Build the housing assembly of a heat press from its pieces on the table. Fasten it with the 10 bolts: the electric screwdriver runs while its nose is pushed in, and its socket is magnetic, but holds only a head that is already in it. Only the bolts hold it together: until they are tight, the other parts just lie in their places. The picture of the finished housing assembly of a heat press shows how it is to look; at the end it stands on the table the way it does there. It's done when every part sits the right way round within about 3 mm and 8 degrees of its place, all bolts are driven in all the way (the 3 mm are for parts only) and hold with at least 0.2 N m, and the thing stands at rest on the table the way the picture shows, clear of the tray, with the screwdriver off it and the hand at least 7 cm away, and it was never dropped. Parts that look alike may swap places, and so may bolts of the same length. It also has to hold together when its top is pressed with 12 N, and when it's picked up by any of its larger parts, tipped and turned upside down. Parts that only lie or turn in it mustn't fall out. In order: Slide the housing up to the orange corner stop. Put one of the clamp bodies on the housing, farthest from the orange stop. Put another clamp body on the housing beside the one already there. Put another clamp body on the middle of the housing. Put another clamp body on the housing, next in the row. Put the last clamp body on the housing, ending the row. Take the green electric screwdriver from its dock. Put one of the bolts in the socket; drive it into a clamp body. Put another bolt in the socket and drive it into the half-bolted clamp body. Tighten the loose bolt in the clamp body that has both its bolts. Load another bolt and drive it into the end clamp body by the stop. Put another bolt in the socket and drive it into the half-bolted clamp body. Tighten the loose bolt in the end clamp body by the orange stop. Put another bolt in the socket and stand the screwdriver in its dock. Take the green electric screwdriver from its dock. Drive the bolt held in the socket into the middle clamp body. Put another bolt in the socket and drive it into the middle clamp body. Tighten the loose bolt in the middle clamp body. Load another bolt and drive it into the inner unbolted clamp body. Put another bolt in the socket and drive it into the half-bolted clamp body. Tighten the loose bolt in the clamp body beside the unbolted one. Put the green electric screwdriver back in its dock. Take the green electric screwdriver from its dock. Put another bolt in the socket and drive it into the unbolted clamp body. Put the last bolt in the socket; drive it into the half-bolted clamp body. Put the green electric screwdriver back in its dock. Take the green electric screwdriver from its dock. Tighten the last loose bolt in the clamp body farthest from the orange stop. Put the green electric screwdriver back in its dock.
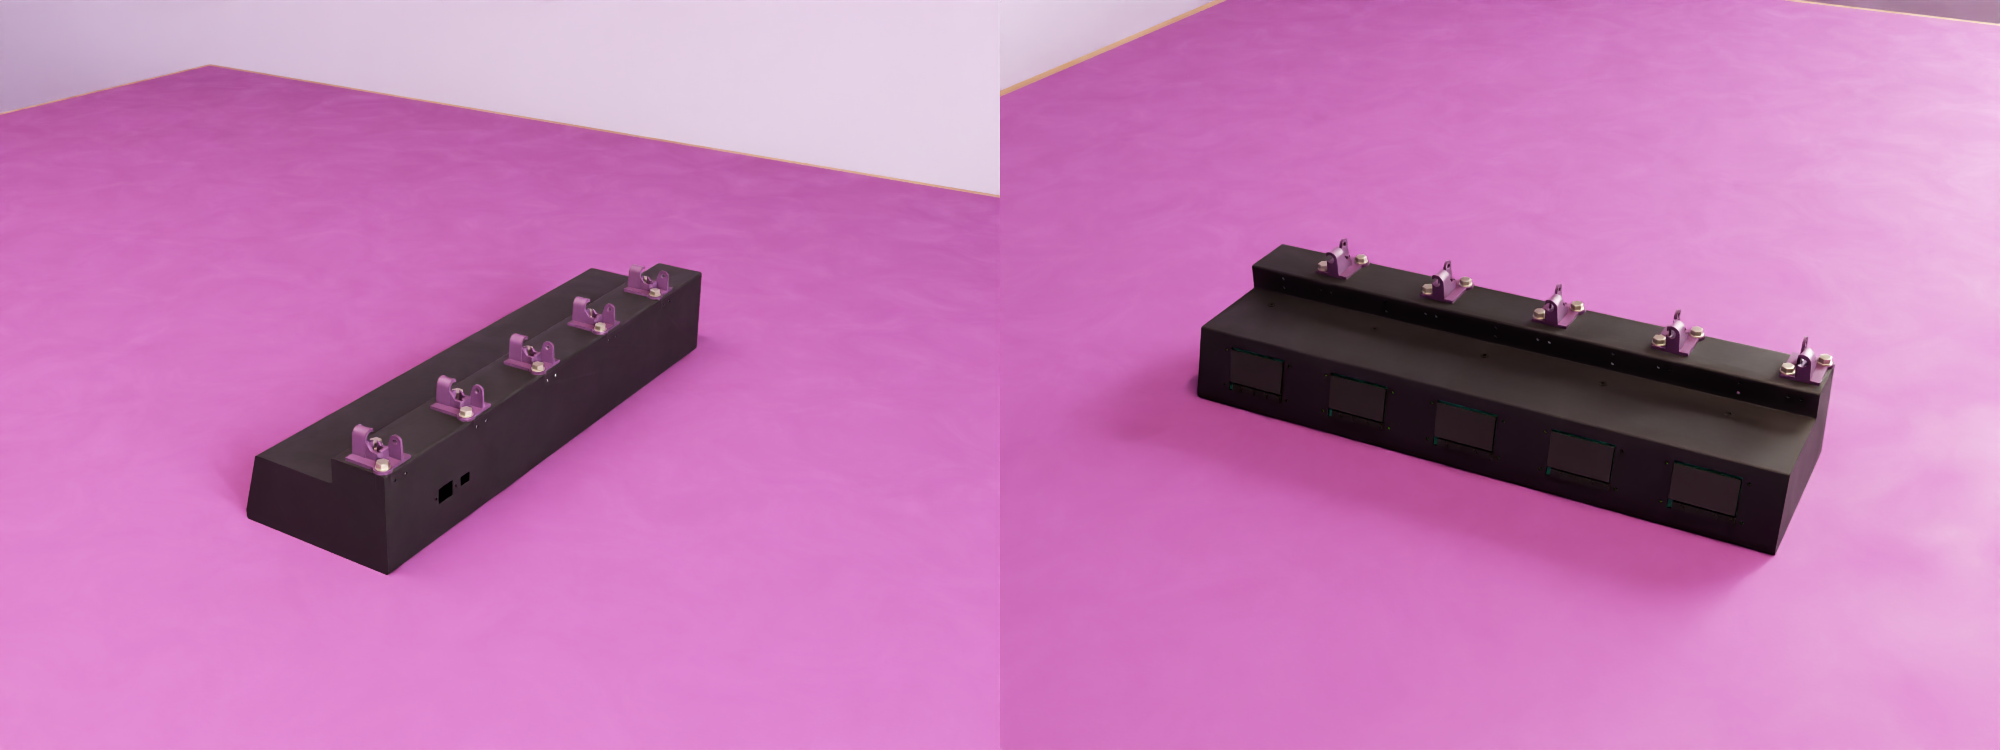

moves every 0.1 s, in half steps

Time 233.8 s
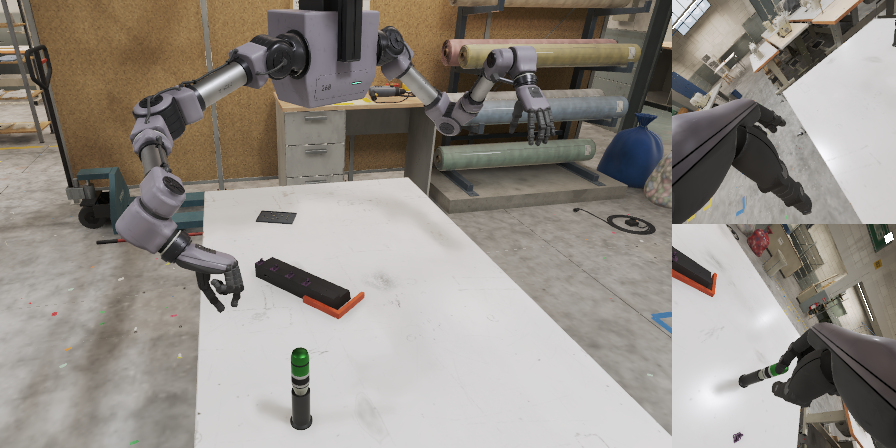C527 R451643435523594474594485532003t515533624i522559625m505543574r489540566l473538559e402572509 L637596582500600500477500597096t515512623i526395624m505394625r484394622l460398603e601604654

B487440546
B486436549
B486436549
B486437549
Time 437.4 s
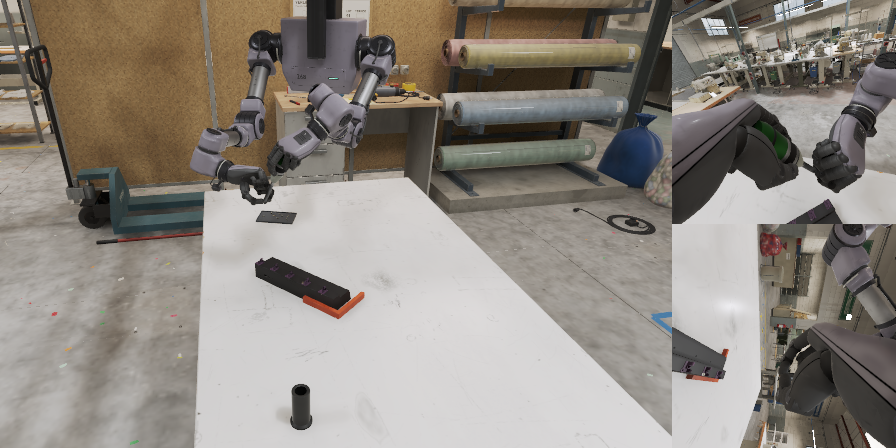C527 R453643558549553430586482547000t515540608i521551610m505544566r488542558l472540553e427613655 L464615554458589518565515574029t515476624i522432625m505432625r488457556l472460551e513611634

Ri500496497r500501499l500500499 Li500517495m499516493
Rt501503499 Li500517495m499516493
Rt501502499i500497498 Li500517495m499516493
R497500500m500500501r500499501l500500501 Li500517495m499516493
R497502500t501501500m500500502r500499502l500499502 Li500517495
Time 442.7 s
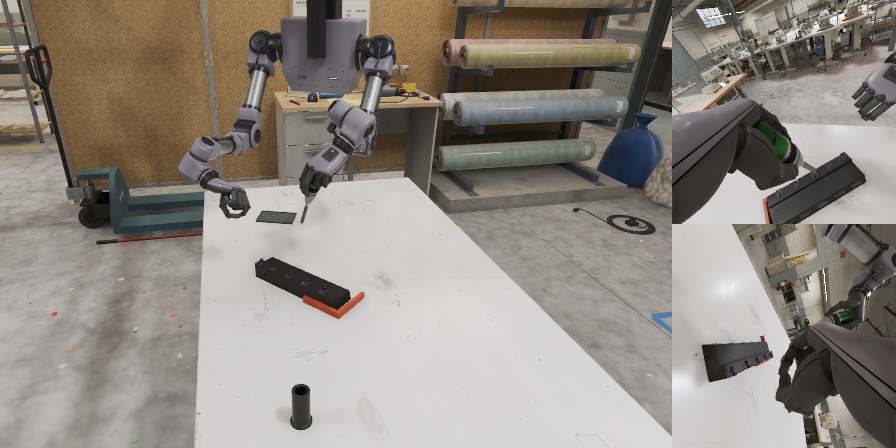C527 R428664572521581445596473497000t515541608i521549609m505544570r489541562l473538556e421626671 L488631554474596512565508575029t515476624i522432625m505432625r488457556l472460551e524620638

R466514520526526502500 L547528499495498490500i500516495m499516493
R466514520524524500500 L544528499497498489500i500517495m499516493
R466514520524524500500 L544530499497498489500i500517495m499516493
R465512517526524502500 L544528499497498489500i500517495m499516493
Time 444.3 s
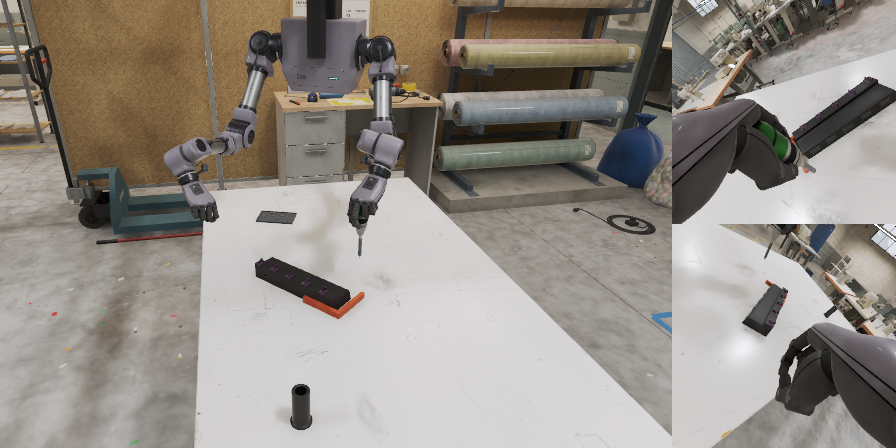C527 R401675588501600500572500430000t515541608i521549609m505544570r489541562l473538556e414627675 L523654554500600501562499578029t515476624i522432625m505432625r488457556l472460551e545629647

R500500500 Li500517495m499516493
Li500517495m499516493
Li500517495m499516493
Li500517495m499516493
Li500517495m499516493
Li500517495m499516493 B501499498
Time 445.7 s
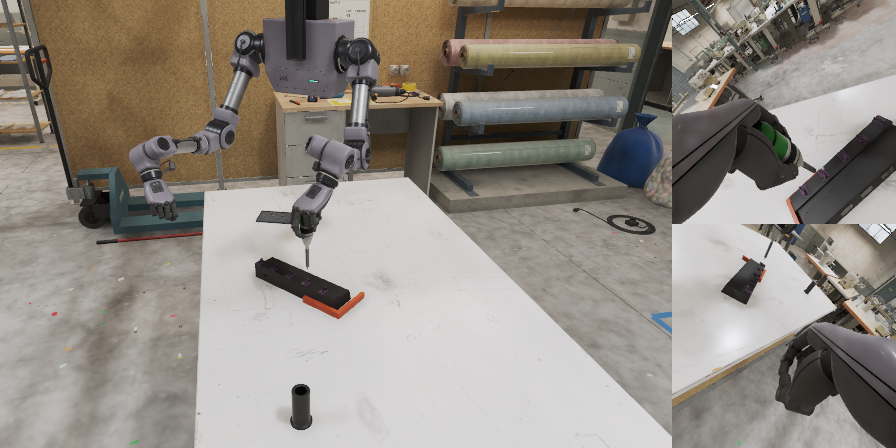C527 R370675590501600500561500420000t515541608i521549609m505544570r489541562l473538556e396627674 L485654537500600501574499568029t515476624i522432625m505432625r488457556l472460551e520629626

Li500517495m499516493
Li500517495m499516493
Li500517495m499516493
Li500517495m499516493
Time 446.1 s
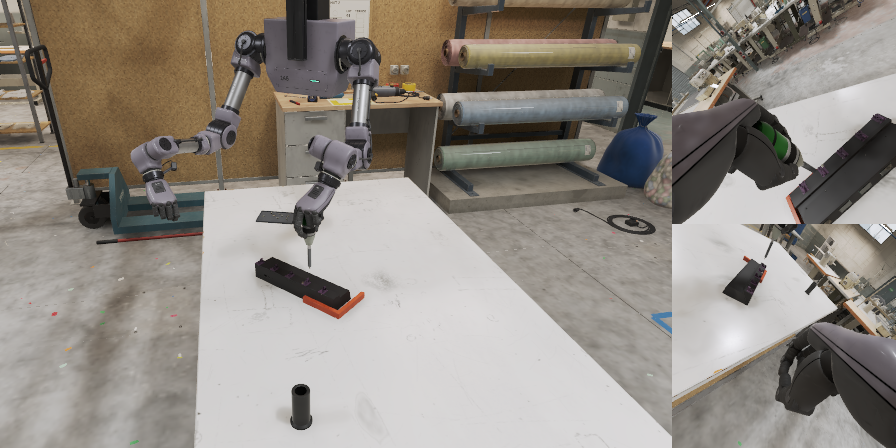C527 R371675590500600500561500421000t515541608i521549609m505544570r489541562l473538556e397627674 L486654537500600501573499568029t515476624i522432625m505432625r488457556l472460551e521629626

Li500517495m499516493
Li500517495m499516493
Li500517495m499516493
Li500517495m499516493
Li500517495m499516493
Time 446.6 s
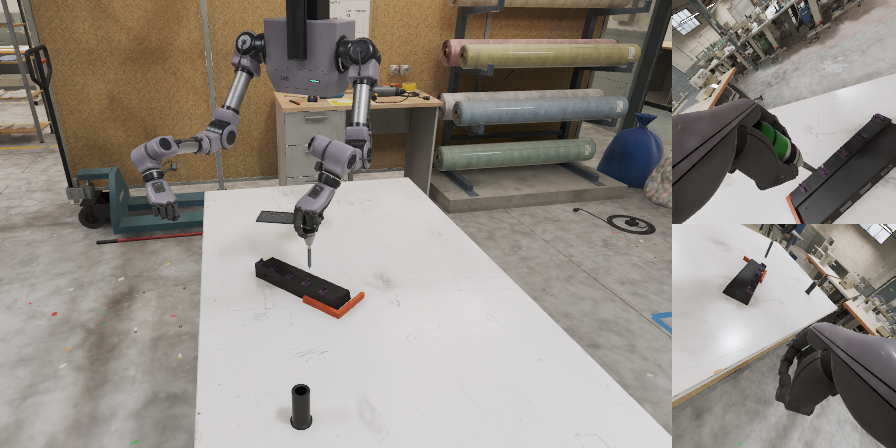C527 R371675590500600500561500421000t515541608i521549609m505544570r489541562l473538556e397627674 L485654537500600501573499568029t515476624i522432625m505432625r488457556l472460551e521629626

Li500517495m499516493
Li500517495m499516493
Li500517495m499516494
Li500517495m499516494
Li500517495m499516493
Lt505468488i500517495m499516493
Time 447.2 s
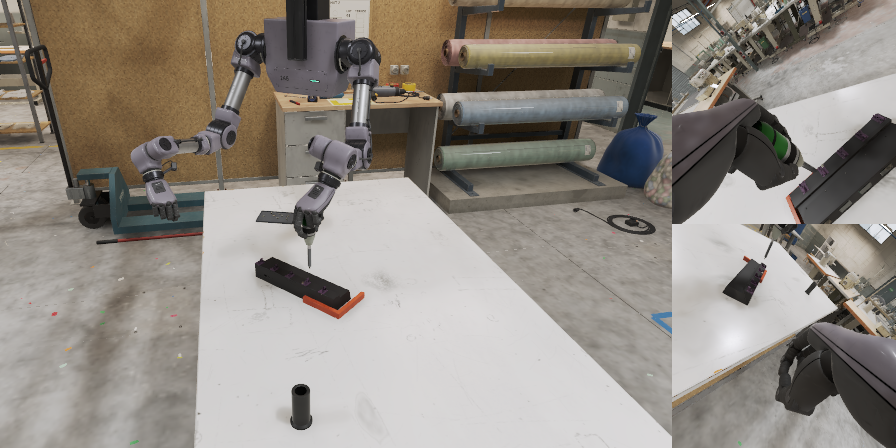C527 R371675590500600500561500421000t515541608i521549609m505544570r489541562l473538556e397627674 L485654537500600501573499568029t515476624i522432626m505432626r488457556l472460551e521629626

Li500516495m499516494
Li500516495m499516494
Li500517494m499516493
Lt503468488i500517495m499516493
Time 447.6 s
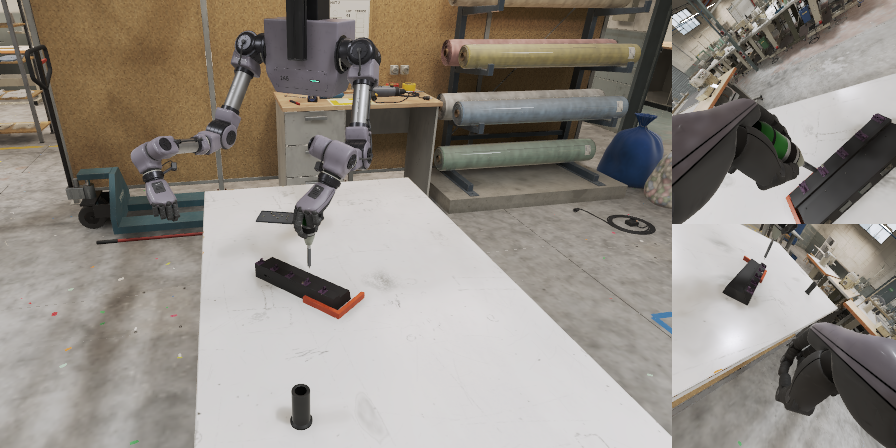C527 R371675590500600500561500421000t515541608i521549609m505544570r489541562l473538556e397627674 L485654537500600501573499568029t516475624i522431625m505432626r488457556l472460551e521629626

Li500517495m499516493
Lt503466487i500518494m499517493
Li500518494m499517493
Li500518494m499517493
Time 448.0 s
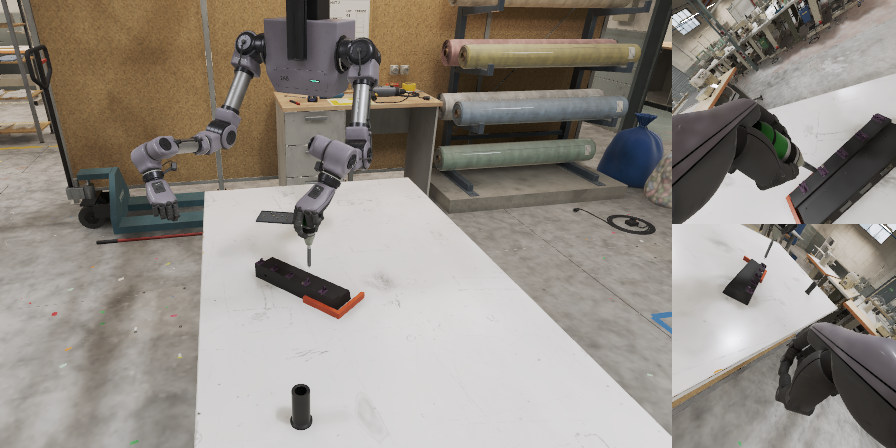C527 R371675590500600500561500421000t515541608i521549609m505544570r489541562l473538556e397627674 L485654537500600501573499568029t515475624i522432625m505432625r488457556l472460551e521629626

Li500518495m499517493
Li500518495m499517493
Li500518495m499517493
Li500518494
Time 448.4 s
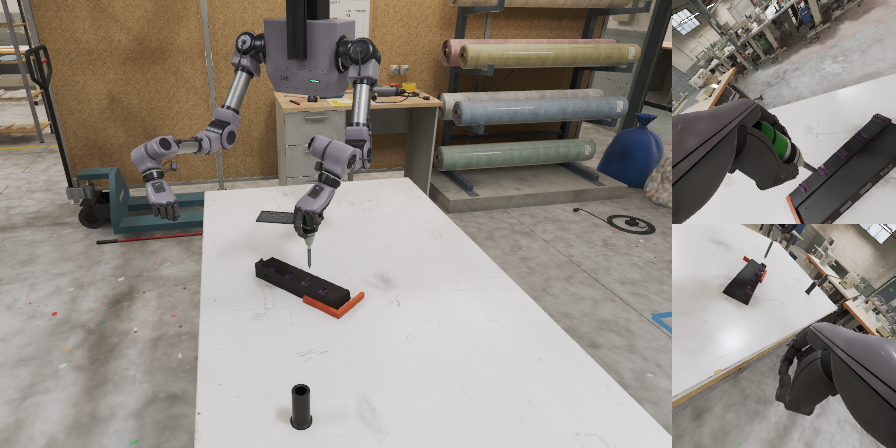C527 R371675590500600500561500421000t515541608i521549609m505544570r489541562l473538556e397627674 L485654537500600501573499568029t515475624i522431626m505432626r488457556l472460551e521629626

Lt504467488i500518495m499517493
Li500517495m499517493
Lt503468488i500517495m499516493
Lt503469489i500517495m499516493
Lt503470490i500516495m499515494
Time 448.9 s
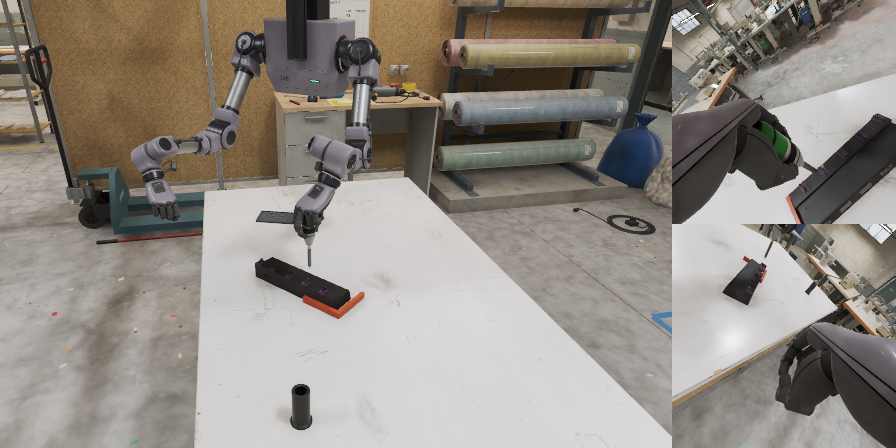C527 R371675590500600500561500421000t515541608i521549609m505544570r489541562l473538556e397627674 L485654537500600501573499568029t515476624i522431626m505432626r488457556l472460551e521629626

Li500516495m499515494
Lt503471490i500516495m499515494
Li500515495m499515494
Lt503470490i500516496m499515494
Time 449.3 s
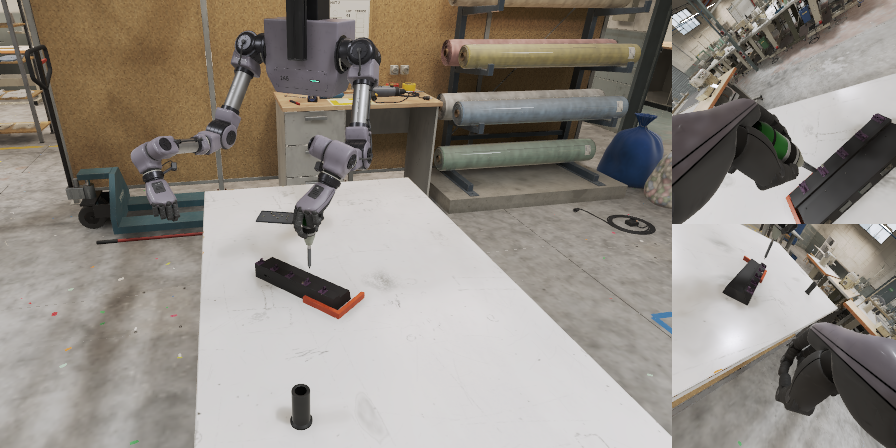C527 R371675590500600500561500421000t515541608i521549609m505544570r489541562l473538556e397627674 L485654537500600501573499568029t515476624i522432625m505432626r488457556l472460551e521629626

Lt504467488i500517495m499516493
Lt504466488i500518495m499517493
Lt504467488i500517495m499517493
Li500517495m499516493
Lt504469489i500516495m499516493
Li500516495m499516493
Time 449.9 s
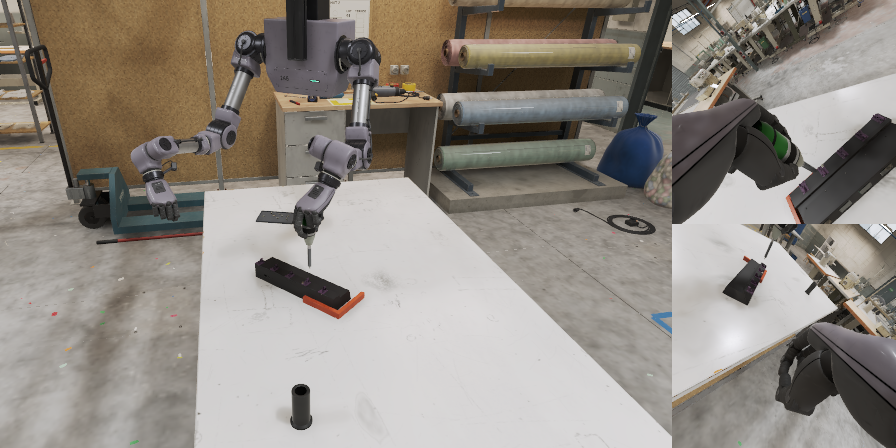C527 R371675590500600500561500421000t515541608i521549609m505544570r489541562l473538556e397627674 L485654537500600501573499568029t515476624i522432626m505432626r488457556l472460551e521629626

Li500516495m499516493
Li500517495m499516493
Lt503468489i500517495
Li500517495
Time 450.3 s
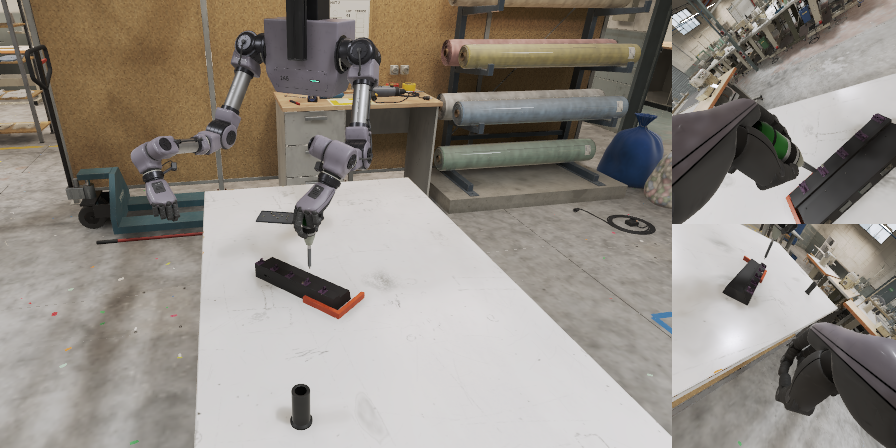C527 R371675590500600500561500421000t515541608i521549609m505544570r489541562l473538556e397627674 L485654537500600501573499568029t515476624i522432625m505432625r488457556l472460551e521629626

Li500517495
Li500516495
Lt504469489i500516495m499515493
Lt504470490i500515495m499515494
Lt504469489i500516495m499515493
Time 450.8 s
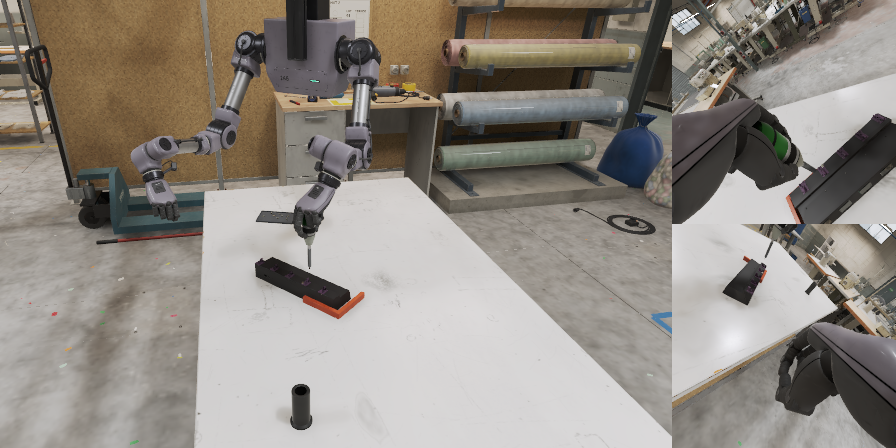C527 R371675590500600500561500421000t515541608i521549609m505544570r489541562l473538556e397627674 L485654537500600501573499568029t514476624i522432625m505432625r488457556l472460551e521629626

Lt504467488i500517495m499516493
Lt504466487i500517495m499517493
Lt505465487i500518495m499517493
L500500500i500518495m499517493
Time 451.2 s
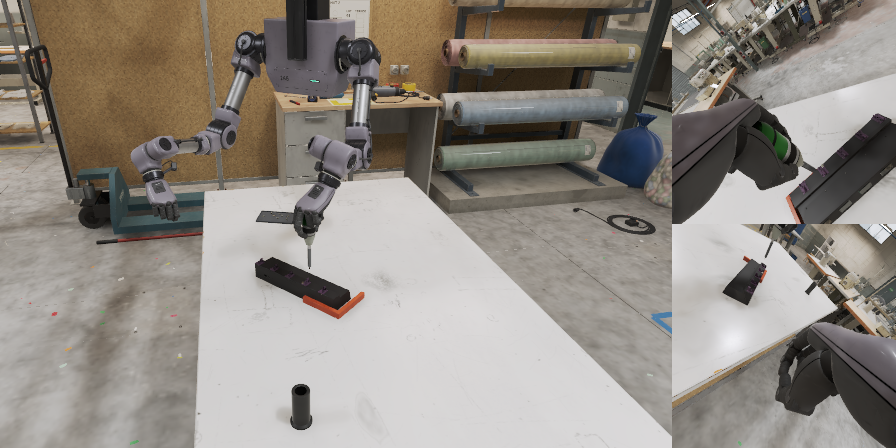C527 R371675590500600500561500421000t515541608i521549609m505544570r489541562l473538556e397627674 L485654537500600501573499568029t515476624i522432625m505432625r488457556l472460551e521629626

L500508500i500518494m499517493
L500518500t504467488i500517494m499516493
L500528500t503469489i500516495m499515494
L501536499501500501500t503470490i500515496m499515494
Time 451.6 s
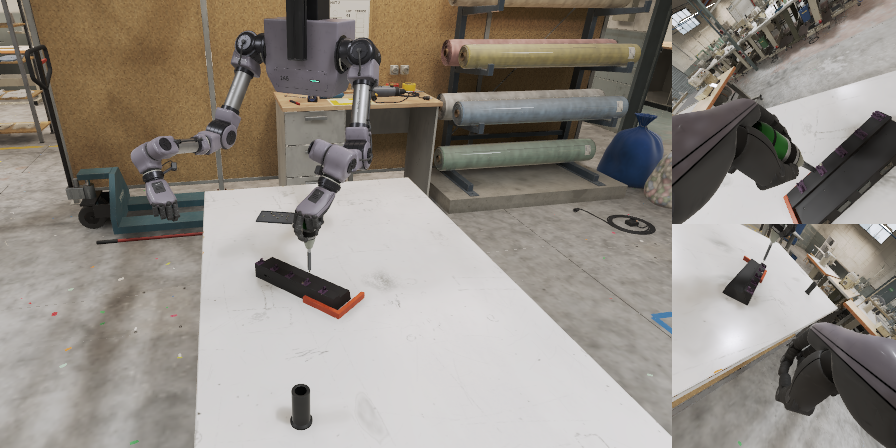C527 R371675590500600500561500421000t515541608i521549609m505544570r489541562l473538556e397627674 L485658537500600501573499568029t515476624i522432625m505433625r488457556l472460551e521630627

L503538500t504466488i500517495m499516493
L503528500t504466487i500518495m499517493
L501518499i500517495m499517493
L500508500t504468489i500517495m499516494
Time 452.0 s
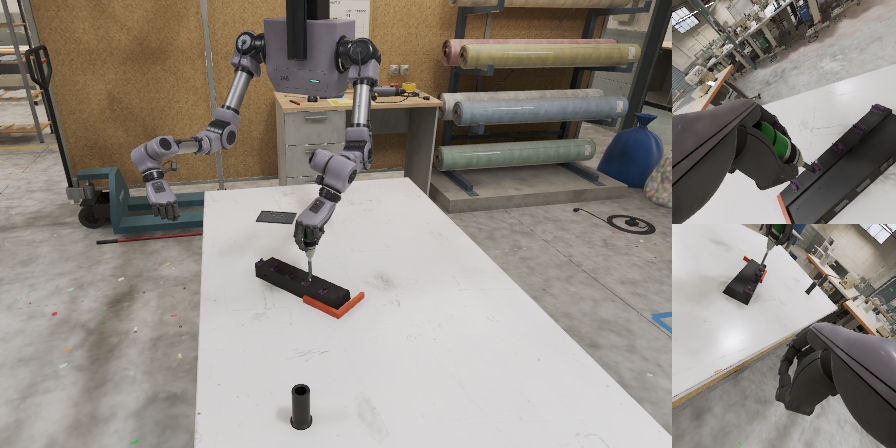C527 R371675590500600500561500421000t515541608i521549609m505544570r489541562l473538556e397627674 L486665537500600502573499568029t515476624i522432626m505432625r488457556l472460551e522630628

L500502500i500517495m499516494
Lt504469489i500516495m499516493
Lt504470489i500516495m499515493
Lt503471490i500515495m499515494
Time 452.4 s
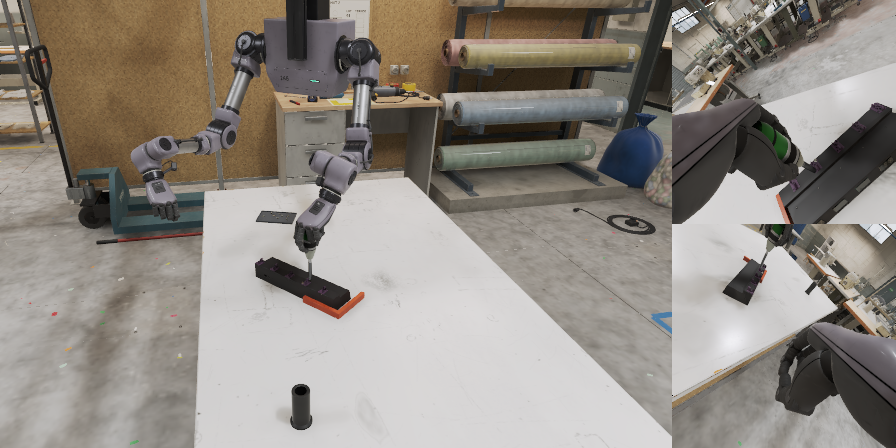C527 R371675590500600500561500421000t515541608i521549609m505544570r489541562l473538556e397627674 L486666538500600502573499568029t515476624i522432625m505432625r488457556l472460551e522631629

Li500515495m499514494
Lt504468488i500517495m499516493
Lt504466487i500517495m499517493
Lt504465486i500518494
Li500518494
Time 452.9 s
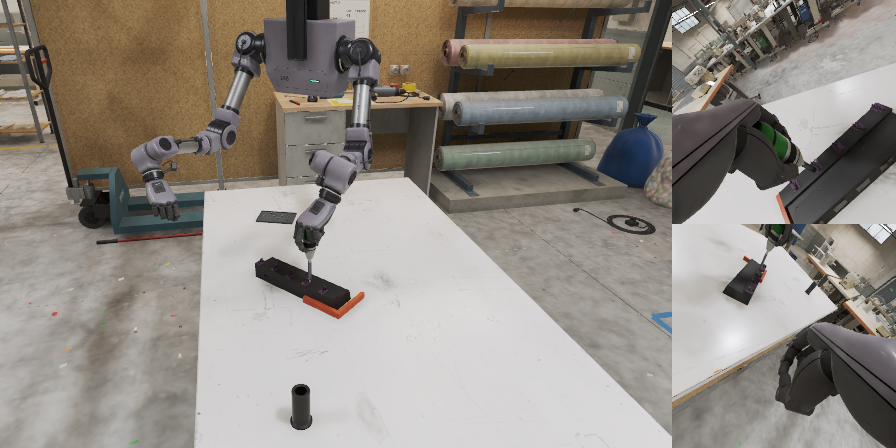C527 R371675590500600500561500421000t515541608i521549609m505544570r489541562l473538556e397627674 L486666538500600502573499568029t515476624i522432625m505432625r488457556l472460551e522631629

Lt504466488i500518495m499517493
Lt504467488i500518495m499517493
Lt504468488i500517495m499516493
Lt503469489i500516495m499515494
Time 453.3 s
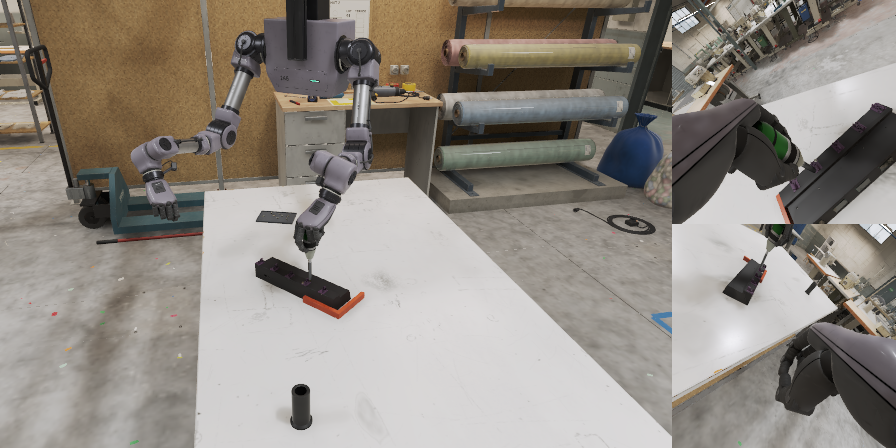C527 R371675590500600500561500421000t515541608i521549609m505544570r489541562l473538556e397627674 L486666538500600502573499568029t515476624i522432625m505432625r488457556l472460551e522631629

Lt503471490i500515495m499514494
Lt503472491i500515496m499514495
Lt503473491i500514496m499514494
Lt503472491i500514496m499514495
Li500514496m499514494
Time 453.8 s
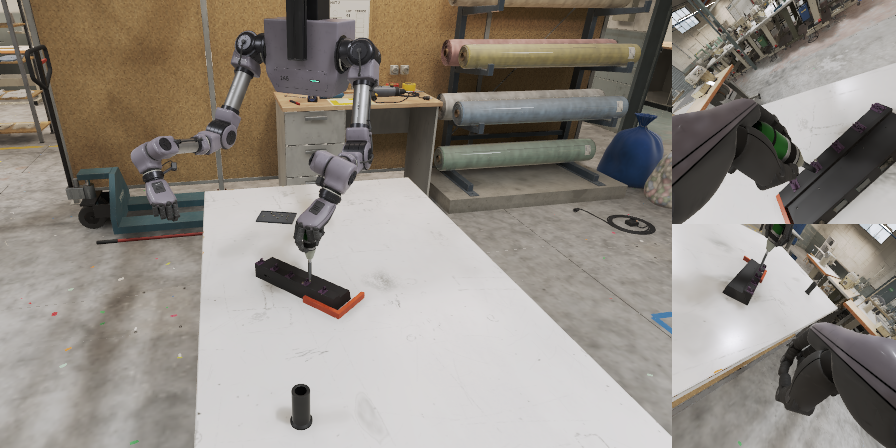C527 R371675590500600500561500421000t515541608i521549609m505544570r489541562l473538556e397627674 L486666538500600502573499568029t515476624i522432625m505432626r488457556l472460551e522631629

Lt504469489i500516495m499516493
Li500516495m499516493
Lt504468488i500517495m499516493
Lt504466487i500518494m499517492
Lt504465486i500518494
Li499518494
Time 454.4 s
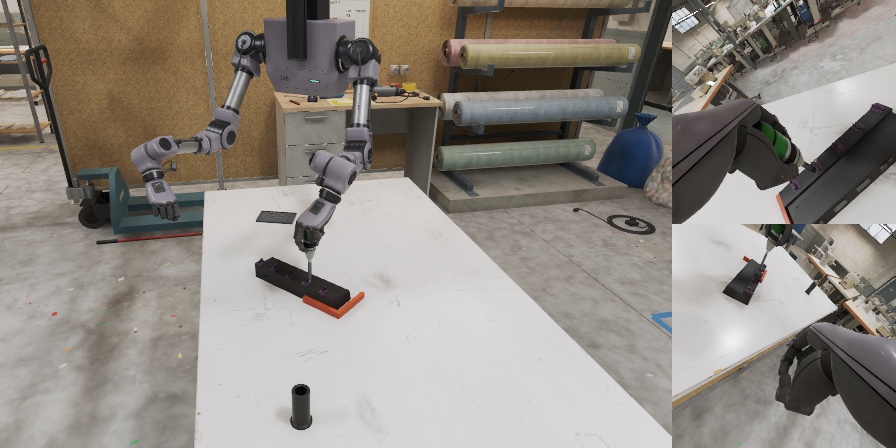C527 R371675590500600500561500421000t515541608i521549609m505544570r489541562l473538556e397627674 L486666538500600502573499568029t515476624i522432625m505433625r488457556l472460551e522631629

Lt504464486i499519494m499518493
Li499519494
Li499518494
Lt504467488i500517495m499517493
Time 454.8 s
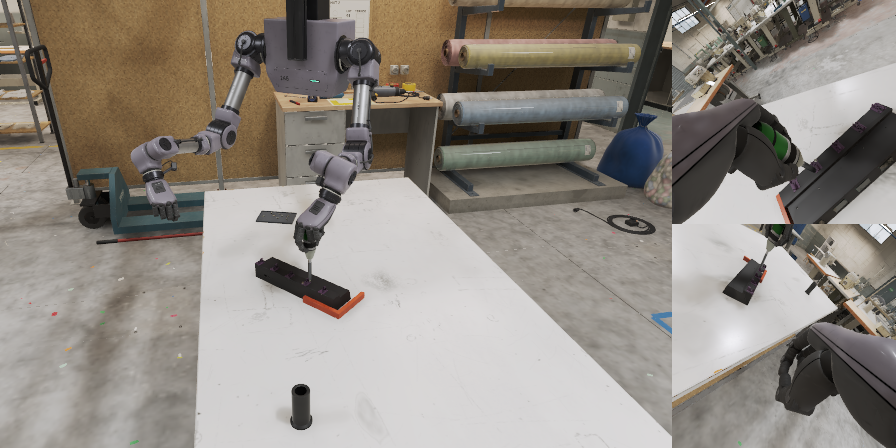C527 R371675590500600500561500421000t515541608i521549609m505544570r489541562l473538556e397627674 L486666538500600502573499568029t514476624i522432625m505432625r488457556l472460551e522631629

Lt504469489i500516495m499516493
Lt504470490i500516496m499515494
Lt504471490i500515496m499515494
Li500515496m499515494
Lt503472491i500515496m499514494
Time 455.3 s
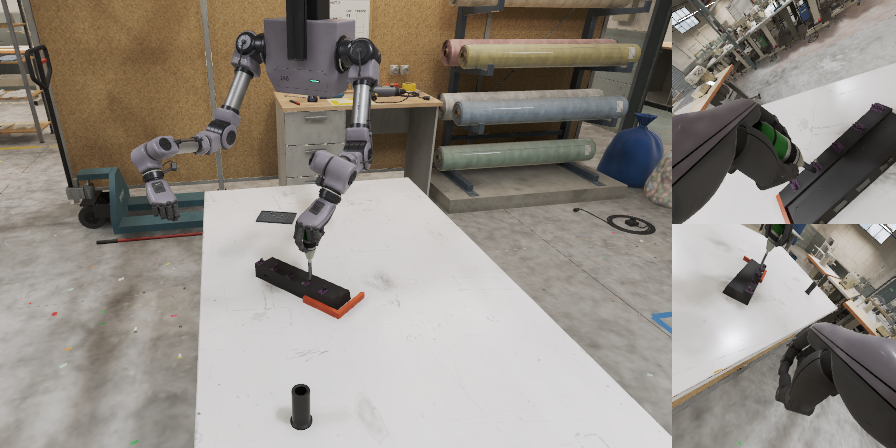C527 R371675590500600500561500421000t515541608i521549609m505544570r489541562l473538556e397627674 L486666538500600502573499568029t515476624i522432626m505432625r488457556l472460551e522631629

Li500515495m499514494
Li500515495m499514494
Li500515496m499514495
Lt503470490i500515496m499514494
